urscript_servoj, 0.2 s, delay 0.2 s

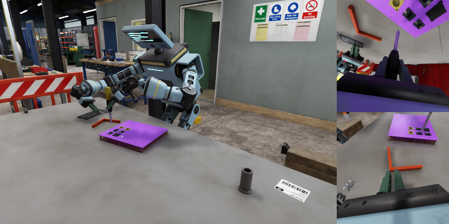R joints 92 24 -52 50 -72 94 -106, 596 -140 75, -30 75 -59, 84 50 21, 10. L joints 94 40 -57 98 72 -62 -1, 635 129 174, 47 -54 -70, 76 65 0, 30. Torso joints 370. Base. Camera 1184 1174 523, -66 -68 -32, -71 70 0
servoj([1.5990, 0.4156, -0.9138, 0.8791, -1.2557, 1.6398, -1.8531]) # right
rq_move(231) # right
servoj([1.6341, 0.6975, -0.9901, 1.7035, 1.2502, -1.0750, -0.0097]) # left
rq_move(186) # left
set_torso([0.370])
set_base([0.000, 0.000, 0.0000])

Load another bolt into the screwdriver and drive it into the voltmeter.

servoj([1.6633, 0.5584, -1.0483, 1.1485, -1.4859, 1.7062, -2.0640]) # right
rq_move(235) # right
servoj([1.5817, 0.7737, -0.9673, 1.7232, 1.1986, -1.0409, 0.0501]) # left
rq_move(254) # left
set_base([0.000, 0.000, -0.0001])
